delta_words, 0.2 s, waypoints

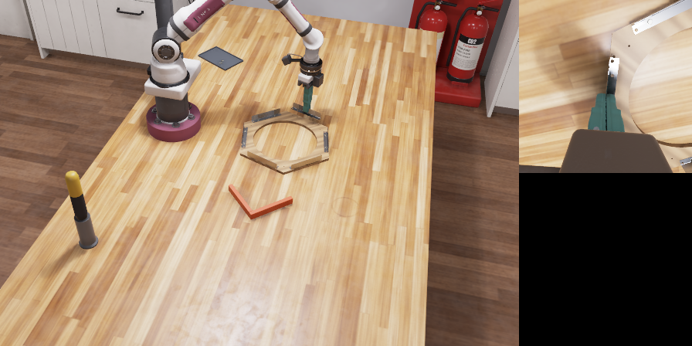R 175 1056 1510, 0 100 1, -55 1 -83, 0. Camera 1107, 1 66 75, 100 -2 0

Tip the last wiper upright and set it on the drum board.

R right 1 down 12 near 3 tipnear 1
